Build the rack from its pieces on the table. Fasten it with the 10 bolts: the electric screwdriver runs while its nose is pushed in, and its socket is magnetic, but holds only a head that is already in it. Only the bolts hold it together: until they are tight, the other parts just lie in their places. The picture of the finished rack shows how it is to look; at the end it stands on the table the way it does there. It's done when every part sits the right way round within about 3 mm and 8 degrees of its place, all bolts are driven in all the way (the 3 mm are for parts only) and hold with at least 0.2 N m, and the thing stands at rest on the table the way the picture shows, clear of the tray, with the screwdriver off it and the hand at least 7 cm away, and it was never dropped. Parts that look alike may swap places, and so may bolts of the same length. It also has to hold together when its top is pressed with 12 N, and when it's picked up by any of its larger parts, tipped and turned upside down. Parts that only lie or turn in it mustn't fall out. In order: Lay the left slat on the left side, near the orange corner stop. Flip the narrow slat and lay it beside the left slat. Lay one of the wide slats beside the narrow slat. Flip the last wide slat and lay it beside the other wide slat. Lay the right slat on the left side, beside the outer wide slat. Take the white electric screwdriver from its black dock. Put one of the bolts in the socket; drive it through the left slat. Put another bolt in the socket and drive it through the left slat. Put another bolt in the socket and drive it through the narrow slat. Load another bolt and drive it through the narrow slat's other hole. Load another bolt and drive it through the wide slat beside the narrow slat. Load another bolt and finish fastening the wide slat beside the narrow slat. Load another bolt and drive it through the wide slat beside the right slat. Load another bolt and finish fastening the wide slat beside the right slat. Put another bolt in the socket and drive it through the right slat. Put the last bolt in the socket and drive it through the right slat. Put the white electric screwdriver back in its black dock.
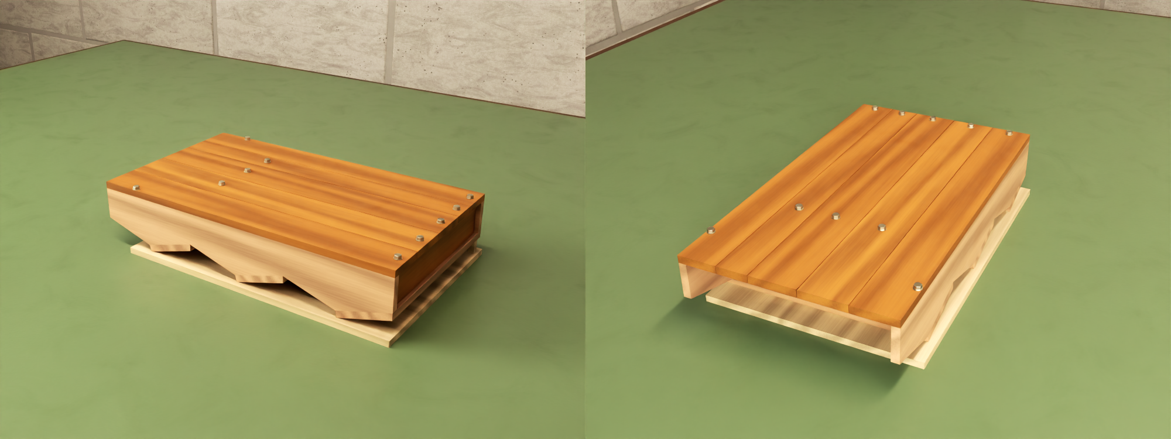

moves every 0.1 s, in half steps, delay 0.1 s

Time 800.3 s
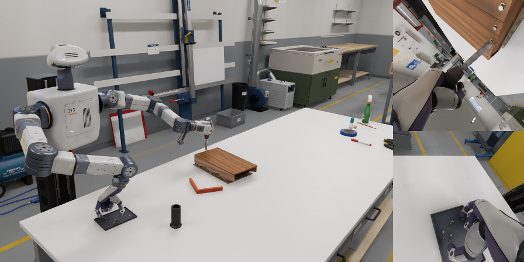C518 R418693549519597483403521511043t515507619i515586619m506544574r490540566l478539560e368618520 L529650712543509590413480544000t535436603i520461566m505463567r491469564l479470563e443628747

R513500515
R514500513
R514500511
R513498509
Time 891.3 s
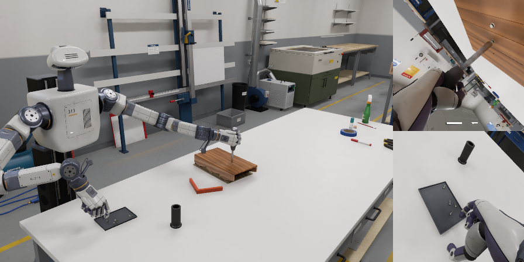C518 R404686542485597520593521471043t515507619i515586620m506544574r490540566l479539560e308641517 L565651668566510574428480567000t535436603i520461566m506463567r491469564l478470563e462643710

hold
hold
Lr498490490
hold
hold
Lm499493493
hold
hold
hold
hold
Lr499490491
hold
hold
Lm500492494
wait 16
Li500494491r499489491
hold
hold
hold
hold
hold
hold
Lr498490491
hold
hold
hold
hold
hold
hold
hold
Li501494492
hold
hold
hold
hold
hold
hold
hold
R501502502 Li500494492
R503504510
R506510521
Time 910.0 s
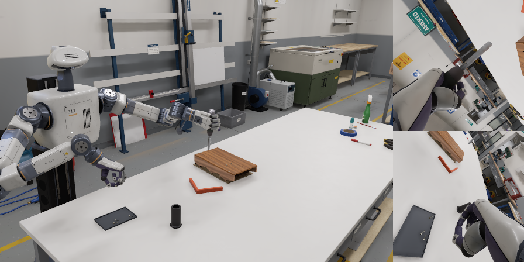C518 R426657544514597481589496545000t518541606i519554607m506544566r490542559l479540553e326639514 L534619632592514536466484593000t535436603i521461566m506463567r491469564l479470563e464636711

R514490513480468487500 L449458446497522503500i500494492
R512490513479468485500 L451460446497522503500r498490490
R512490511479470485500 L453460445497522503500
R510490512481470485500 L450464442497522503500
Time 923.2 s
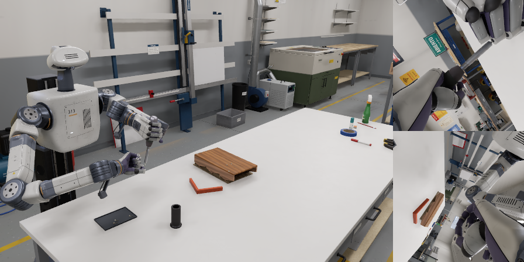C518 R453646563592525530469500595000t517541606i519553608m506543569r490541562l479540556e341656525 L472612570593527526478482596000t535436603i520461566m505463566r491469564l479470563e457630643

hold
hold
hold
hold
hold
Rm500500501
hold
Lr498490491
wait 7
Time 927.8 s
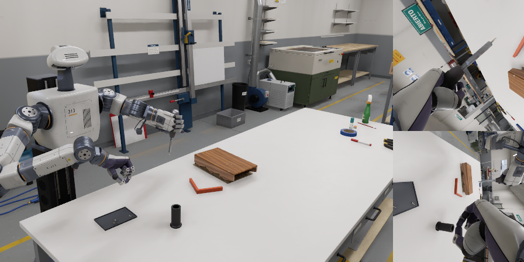C518 R438651538550583475545500589000t517541606i519553608m507543570r490541562l479539557e328635513 L493616614584522549454481587000t535436603i520461566m505463566r491469564l478470563e468635676

R482502439539566549500 L544516602501482498500
R481502441541564542500 L544516602501482498500
R482504445539558534500 L544516602502482499500r498489492
R485502456534546523500 L544516602504482499500e485490600
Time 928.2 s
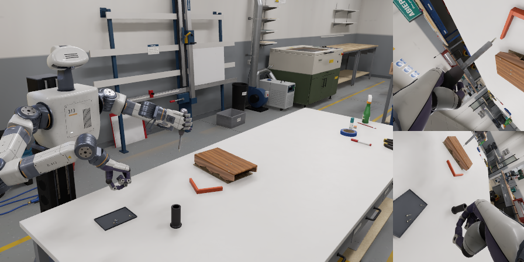C518 R433652526512598486579499561000t517541606i519553608m507543570r490541562l479539557e332630512 L501620635578520559444481580000t535436603i520461566m505463566r491469564l479470563e467637695

R489502468525532516500 L544516602502482499500
R492502481515518508500 L547516603501482498500
R495502491506508505500 L547516603501484498500
L548516601502484499500
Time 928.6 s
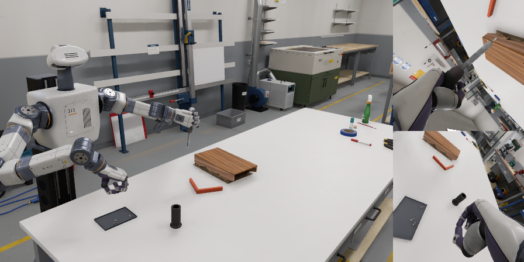C518 R430652521501600500590499544000t517541606i519553608m507543570r490541562l479539557e332629512 L510623656570517569434481572000t535436603i520461566m505463566r491469564l478470563e463635714

L547516599502484499500
R500500500500500500500 L548516601502482499500
L548516601503482497500
L549514602501482498500r499490491
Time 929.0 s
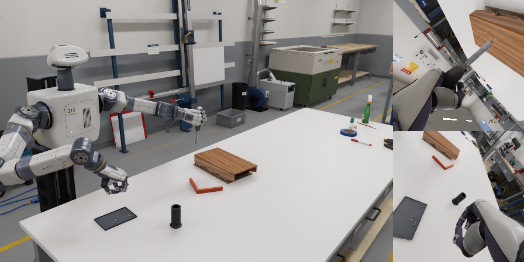C518 R430652521500600500590500544000t517541606i519553608m507543570r490541562l479539557e332629511 L519627676562515577426480564000t535436603i520461566m505463566r491469564l478470563e457630730

L547514599502484499500
L547514599502484499500
L547518597502484499500
L547520597502484499500
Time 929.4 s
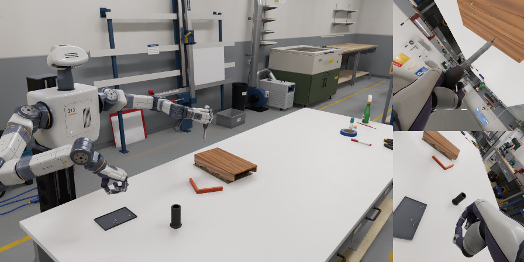C518 R430652521500600500590500544000t517541606i519553608m507543570r490541562l479539557e332629511 L528630696553512584419480554000t535436603i520461566m505463566r491469564l479470563e451623741

L543524592502486499500
L537530577502488499500
L527538557502492499500
L518544532500496500500
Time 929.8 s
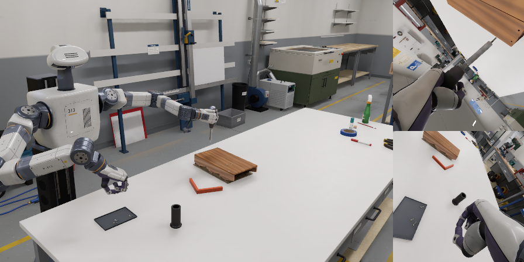C518 R430652521500600500590500544000t517541606i519553608m507543570r490541562l479539557e332629512 L536635713544510589413479546000t535436603i520461566m505463566r491469564l479470563e447619747

L508546512
L501542504
L498534501
L498522501
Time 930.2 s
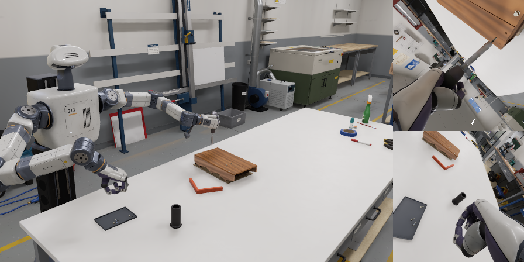C518 R430652521500600500590500544000t517541606i519553608m507543570r490541562l479539557e332629512 L538644716544510589413479545000t535436603i520461566m505463566r491469564l479470563e446620747

L498514501
L498506501
L498504499
hold
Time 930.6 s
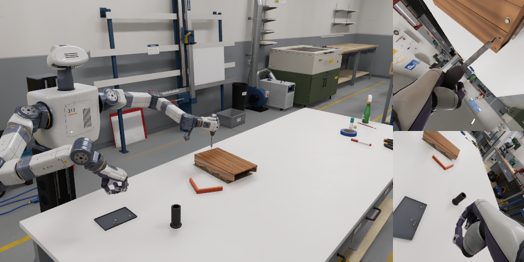C518 R430652521500600500590500544000t517541606i519553608m507543570r490541562l479539557e332629511 L537647716544510589413479545000t535436603i520461566m505463566r491469564l479470563e446621747

hold
hold
hold
hold
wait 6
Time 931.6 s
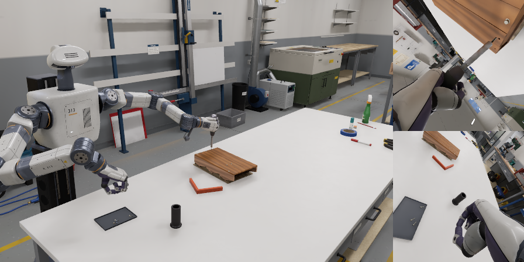C518 R430652521500600500590500544000t517541606i519553608m507543570r490541562l479539557e332629512 L537647716544510589413479545000t535436603i520461566m505463566r491469564l479470563e446621747

hold
Li501494492
hold
L499498502
L500500506
L501504510r498490492
L500506508
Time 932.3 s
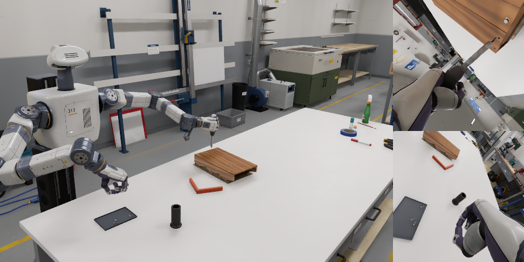C518 R430652521500600500590500544000t517541606i519553608m507543570r490541562l479539557e332629511 L537647717544510589413479545000t535436603i521461566m505463566r491469564l479470563e446620747

L501506504
Li500494492
L500502500
L499500502
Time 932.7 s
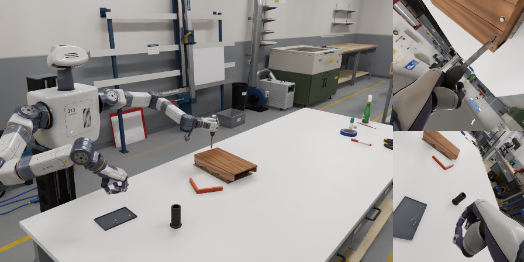C518 R430652521500600500590500544000t517541606i519553608m507543570r490541562l479539557e332629511 L538648718544510589413479545000t535436603i521461566m505463566r491469564l479470563e445620748

hold
L496500501
L496500499
L495500497
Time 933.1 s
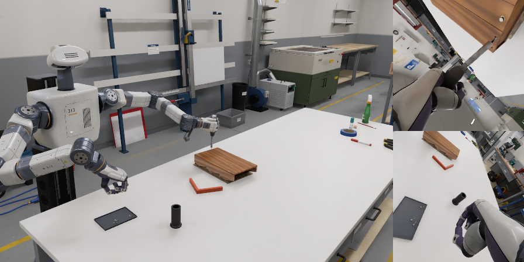C518 R430652521500600500590500544000t517541606i519553608m507543570r490541562l479539557e332629512 L537649718544510589413479545000t535436603i520461566m505463566r491469564l478470563e445620748

L498500494
hold
L503502497r499490491
L506502500
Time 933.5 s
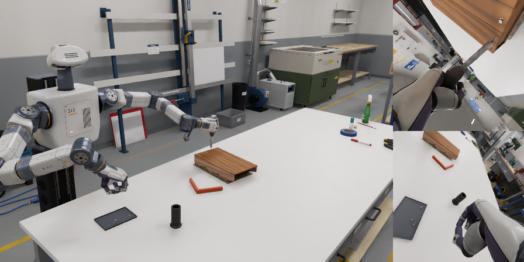C518 R430652521500600500590500544000t517541606i519553608m507543570r490541562l479539557e332629511 L537649718544510589413479545000t535436603i520461566m505463566r491469564l478470563e445620748

hold
L503500503
L502500506m500492495
L500500506
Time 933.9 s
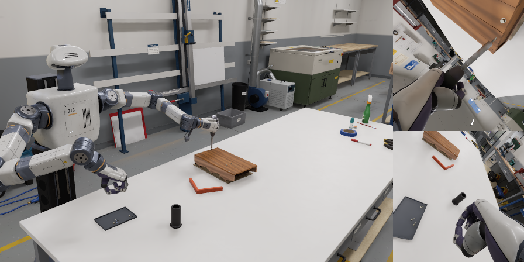C518 R430652521500600500590500544000t517541606i519553608m507543570r490541562l479539557e332629512 L538649718544511589413479545000t535436603i520461566m505463566r491469564l478470563e445620748

L497500503i500494493
L496498499
L497498497
hold
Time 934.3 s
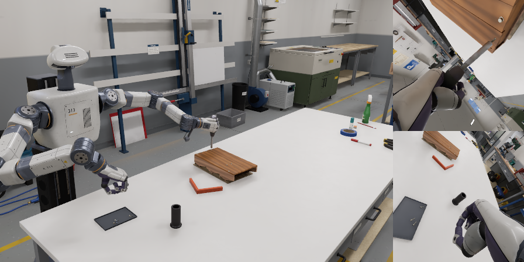C518 R430652521500600500590500544000t517541606i519553608m507543570r490541562l479539557e332629511 L537649718544510589413479545000t535436603i520461566m506463567r491469564l479470563e445620748

R500500500
hold
Li500494492
hold
hold
Lm499492494
hold
hold
hold
Lm500492494
hold
hold
Lr498489492
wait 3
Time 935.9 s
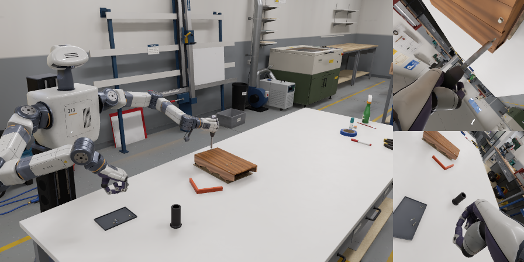C518 R430652521500600500590500544000t517541606i519553608m507543570r490541562l479539557e332629512 L537649718544510589413479545000t535436603i520461566m505463567r491469564l479470563e445620748

hold
hold
hold
hold
hold
hold
hold
hold
Lr499490491
hold
hold
hold
hold
Lr498490491
hold
hold
Li500494491
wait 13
Lr499489491
hold
hold
Li501494492
hold
hold
Li500494492
hold
hold
hold
hold
hold
L500500500
L501502502r498489492
L501504502
L501504502
L500504500
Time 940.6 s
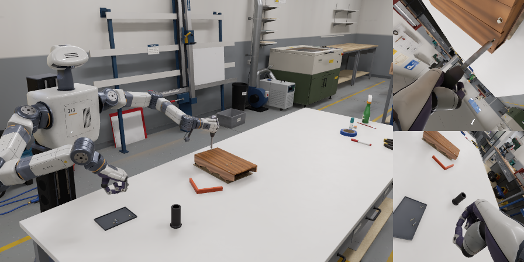C518 R430652521500600500590500544000t517541606i519553608m507543570r490541562l479539557e332629512 L538650718544510589413479545000t535436603i520461566m506463566r491469564l479470563e445620748

L500504500
L500504500
hold
Lr499490491
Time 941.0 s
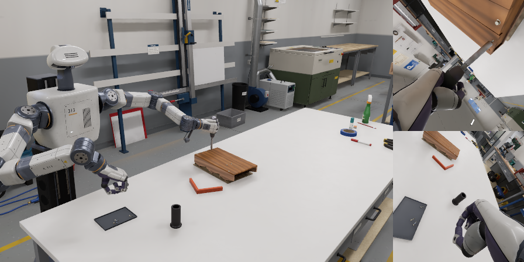C518 R430652521500600500590500544000t517541606i519553608m507543570r490541562l479539557e332629512 L538651718544510589413479545000t535436603i520461566m506463566r491469564l478470563e445621748

hold
Li500494492m499492494
hold
hold
hold
hold
hold
Lm500492494
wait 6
Lr498490491
hold
hold
hold
L498500501
L496500499
L493502498
L493502496
L498502499
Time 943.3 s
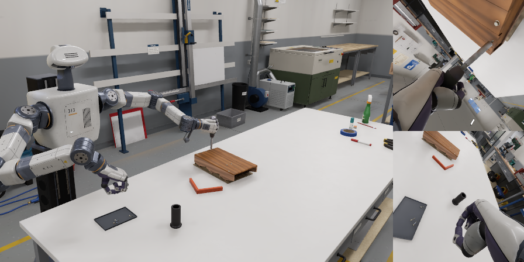C518 R430652521500600500590500544000t517541606i519553608m507543570r490541562l479539557e332629512 L537651718544510589413479545000t535436603i520461566m505463566r491469564l478470563e445620748

L505502503500500500500r499489492
L510502505
L510502505
L504502501e504496499
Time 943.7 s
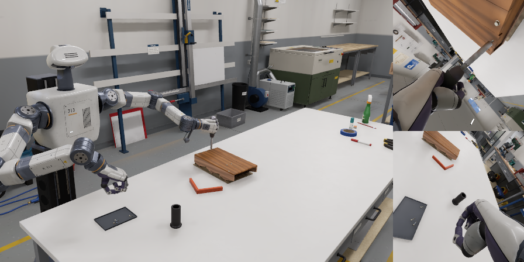C518 R430652521500600500590500544000t517541606i519553608m507543570r490541562l479539557e332629512 L537651718544510589413480545000t535436603i520461566m505463566r491469564l478470563e445621748

L496502495
L493502492
L493502492
L499502496
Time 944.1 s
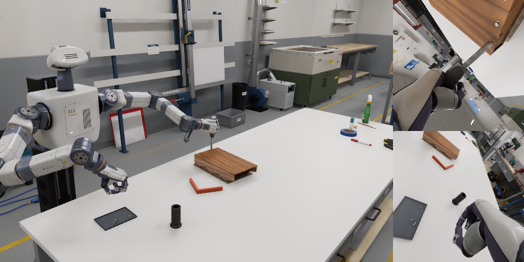C518 R430652521500600500590500544000t517541606i519553608m507543570r490541562l479539557e332629511 L537651718544511589413479545000t535436603i520461566m505463566r491469564l478470563e445620748

L505502503r498490491
L512502505
L510502505
hold
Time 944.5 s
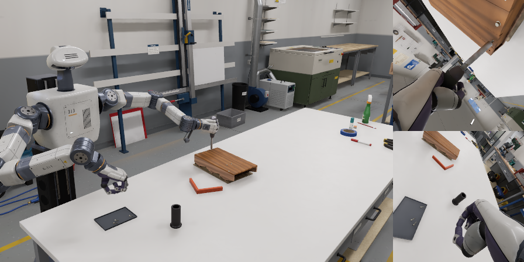C518 R430652521500600500590500544000t517541606i519553608m507543570r490541562l479539557e332629511 L538651718544510589413479545000t535436603i520461566m505463566r491469564l478470563e446620748

L495502497
L490502493
hold
L499502496
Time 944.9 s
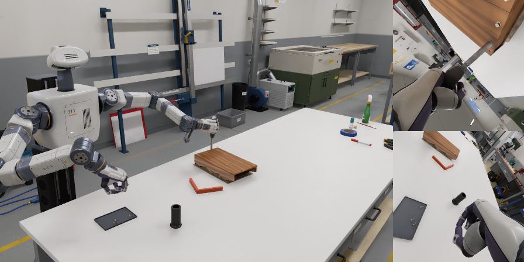C518 R430652521500600500590500544000t517541606i519553608m507543570r490541562l479539557e332629511 L537651718544511589413480545000t535436603i520461566m505463566r491469564l478470563e446620748

L507502502
L512502505
L506502505
L497500503i500494493
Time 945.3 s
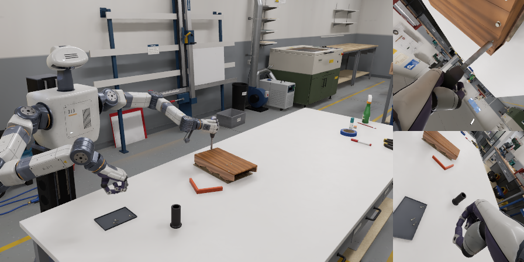C518 R430652521500600500590500544000t517541606i519553608m507543570r490541562l479539557e332629511 L538651718544510589413480545000t535436603i520461566m505463566r491469564l478470563e446621747

Lr499490491
L498500501
hold
hold
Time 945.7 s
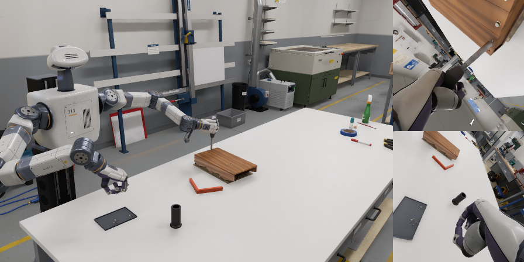C518 R430652521500600500590500544000t517541606i519553608m507543570r490541562l479539557e332629511 L537651718544511589413480545000t535436603i520461566m505463566r491469564l478470563e445620748

hold
hold
hold
hold
hold
hold
hold
hold
hold
hold
hold
hold
Li501494492
hold
hold
Li500494492r499489492
hold
hold
Lm500492494
hold
hold
Lr498490491
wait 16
Lm499492494
hold
hold
hold
hold
hold
hold
hold
Lm500492494
Lr499490491
hold
hold
hold
hold
hold
hold
L501500498
L501504498
L500508500502500499500
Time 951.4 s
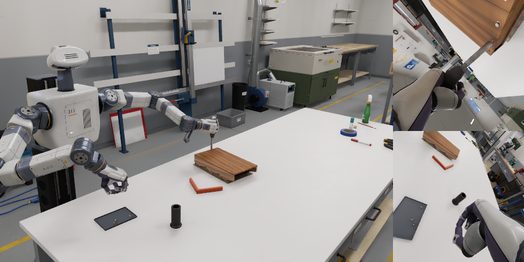C518 R430652521500600500590500544000t517541606i519553608m507543570r490541562l479539557e332629511 L537651718543511589413480545000t535436603i520461566m505463566r491469564l478470563e446620748

L500512500
L500514500
L500514500504500499500
hold
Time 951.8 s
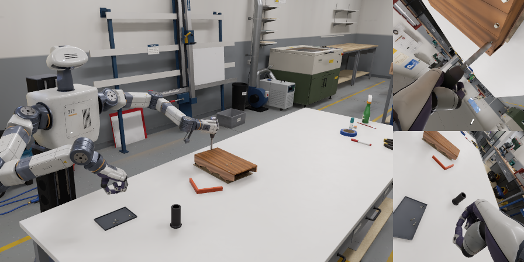C518 R430652521500600500590500544000t517541606i519553608m507543570r490541562l479539557e332629511 L537651718543510589413480545000t535436603i520461566m505463566r491469564l478470563e446621747

L501512498i500494492
hold
Ll499489484
L502510499
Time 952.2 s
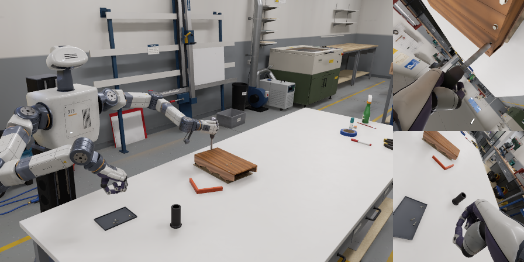C518 R430652521500600500590500544000t517541606i519553608m507543570r490541562l479539557e332629511 L537652718543510590413480545000t535436603i520461566m505463566r491469564l478470563e446621747

hold
hold
hold
L502510499
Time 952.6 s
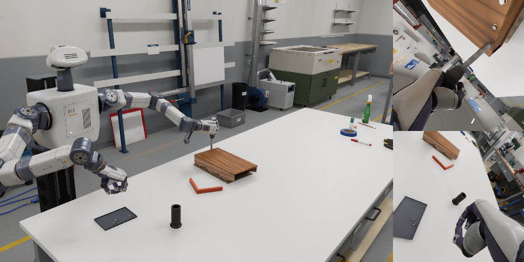C518 R430652521500600500590500544000t517541606i519553608m507543570r490541562l479539557e332629511 L537652718544510589413480545000t535436603i520461566m505463566r491469564l478470563e446621747

L500512500
hold
hold
hold
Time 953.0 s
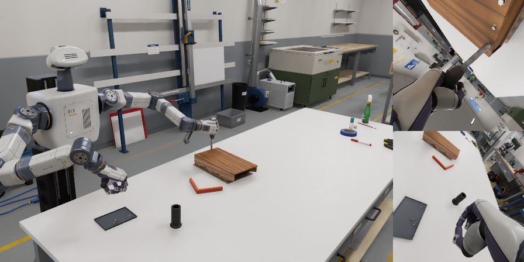C518 R430652521500600500590500544000t517541606i519553608m507543570r490541562l479539557e332629511 L537652718544510589413480545000t535436603i520461566m505463566r491469564l478471563e446621747

hold
hold
hold
Lr498489492
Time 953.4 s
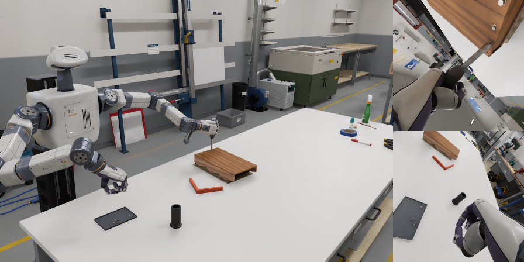C518 R430652521500600500590500544000t517541606i519553608m507543570r490541562l479539557e332629511 L537652718543510590413480545000t535436603i520461566m505463566r491469564l478471563e446621747

hold
L502510499
Ll500489484
hold
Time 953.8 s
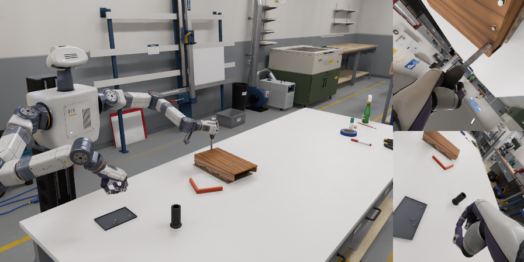C518 R430652521500600500590500544000t517541606i519553608m507543570r490541562l479539557e332629511 L537652718543510590413480545000t535436603i520461566m505463566r491469564l478470563e446621747

hold
hold
L502510499
hold
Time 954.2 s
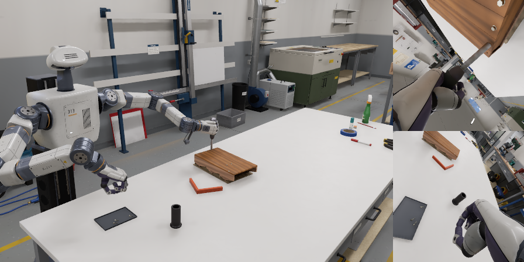C518 R430652521500600500590500544000t517541606i519553608m507543570r490541562l479539557e332629511 L537652718544510590413480545000t535436603i520461566m505463566r491469564l479470563e446621747

hold
L502510499
Lr499490491
hold
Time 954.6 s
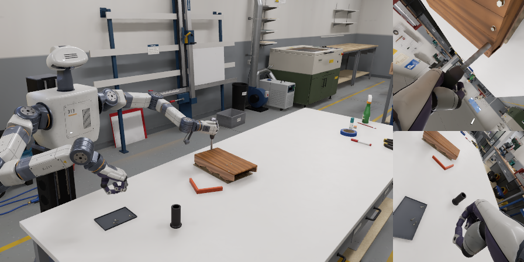C518 R430652521500600500590500544000t517541606i519553608m507543570r490541562l479539557e332629511 L537653718544510589413480545000t535436603i520461566m505463566r491469564l479470563e446621747

Ll499489485
Lm500492495
L502510501
hold
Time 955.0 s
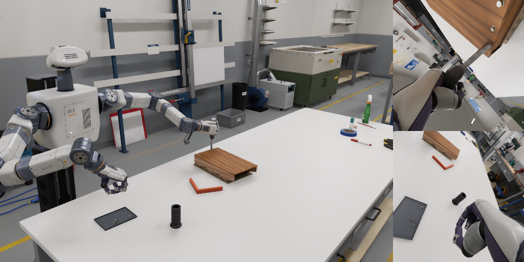C518 R430652521500600500590500544000t517541606i519553608m507543570r490541562l479539557e332629511 L537653718544510589413480545000t535436603i520461566m506463566r491469564l478470563e446622747

hold
hold
L502510501502500499500
hold
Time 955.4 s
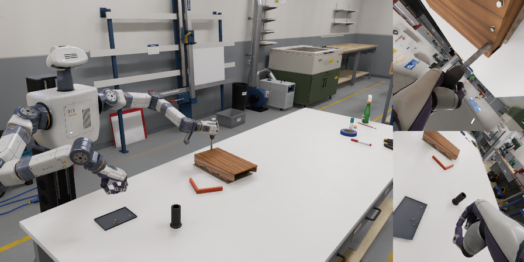C518 R430652521500600500590500544000t517541606i519553608m507543570r490541562l479539557e332629511 L537653718543510590413480545000t535436603i520461566m506463567r491469564l478470563e446622747

L502510499
hold
Lm499492494
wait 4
L501506502502496499500m500492494
L497502503500490500500
L495496504500490500500r499489492
